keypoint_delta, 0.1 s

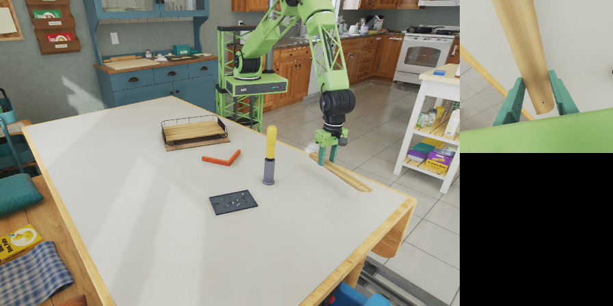R 367 534 928, 0 100 -1, -91 -1 -40, 44. Base. Camera 600, 0 47 89, 100 1 0

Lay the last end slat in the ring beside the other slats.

R501483500491499496508499504 B500500500
